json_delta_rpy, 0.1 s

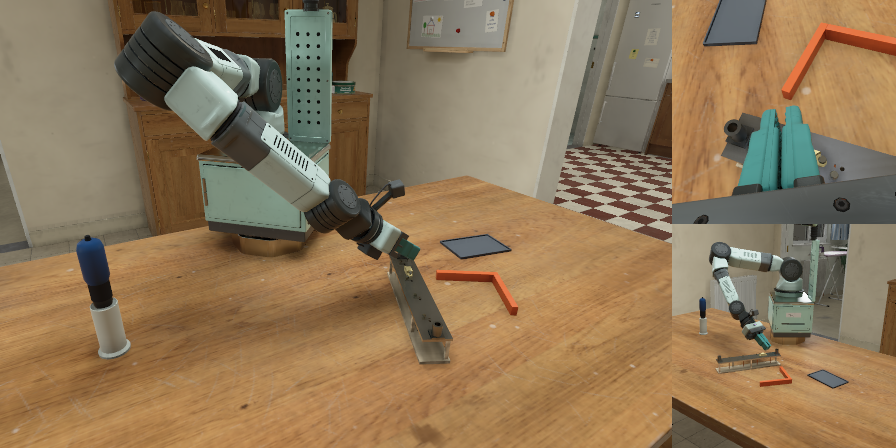R 147 361 91, -57 59 -57, 72 70 1, 6. Camera 911 387 472, -89 -21 -40, -24 97 2

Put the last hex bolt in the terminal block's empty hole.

{"arm": {"position": {"x": 0.2, "y": -0.2, "z": -2.6}, "grip": 0.00}}
